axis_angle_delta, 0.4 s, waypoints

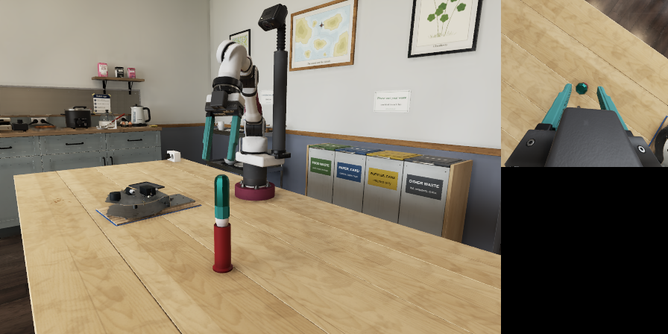R 444 434 269, 31 24 -92, 52 -85 -5, 50. Camera 809 1027 377, -60 -78 -19, -80 61 1

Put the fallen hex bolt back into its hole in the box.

position: -1.5 -8.2 -0.3; rotation: 0.17 0.27 -0.95 29.1; gripper: 1.4
